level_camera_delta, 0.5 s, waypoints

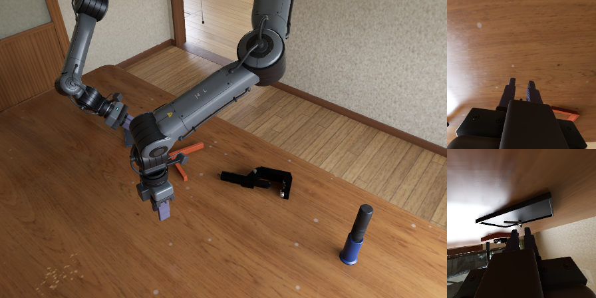R -311 867 1090, 78 62 -7, 8 0 100, 15. L -169 785 642, 0 100 0, -56 0 83, 27. Base. Camera 1664, 0 66 75, 100 0 0

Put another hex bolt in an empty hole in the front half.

R501516500500500500500 L500500500
